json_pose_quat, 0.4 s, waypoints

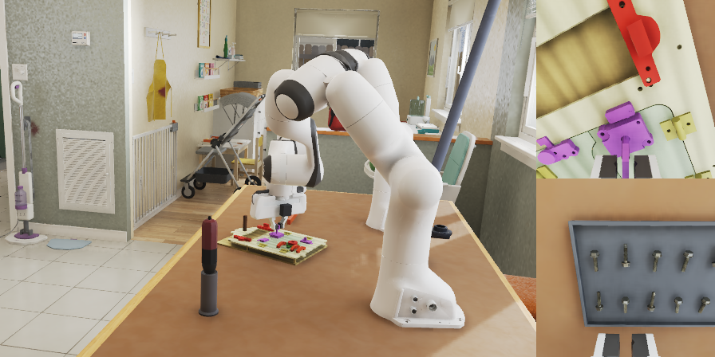R 478 -591 46, 0 0 -100, -68 -74 0, 9. L 428 -44 63, 0 -1 -100, -75 -67 0, 12. Camera 208 1623 590, 15 -96 -22, -99 -16 4
{"right": {"position": [0.478, -0.591, 0.046], "rotation": [0.000, -0.932, 0.362, 0.002], "gripper": 0.009}, "left": {"position": [0.428, -0.044, 0.063], "rotation": [0.002, 0.913, -0.408, 0.003], "gripper": 0.012}}

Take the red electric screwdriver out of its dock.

{"left": {"position": [0.428, -0.041, 0.085], "rotation": [0.003, 0.913, -0.408, 0.001], "gripper": 0.052}}
